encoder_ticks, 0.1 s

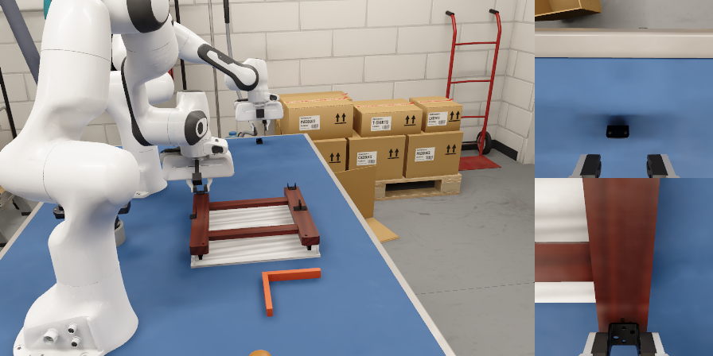R joints 65 22 3 132 -3 26 -199, 253 128 80, 0 0 -100, -100 1 0, 23. L joints -96 57 56 106 -46 56 -109, 492 775 59, 0 -21 -98, 100 0 0, 37. Camera 319 -1138 618, 9 92 -38, 99 -11 -3
2786,2297,2085,3553,2017,2341,-216,23,954,2700,2683,3250,1521,2688,811,37

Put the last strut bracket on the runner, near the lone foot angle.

2786,2302,2085,3553,2016,2334,-215,19,954,2700,2683,3250,1521,2688,811,37
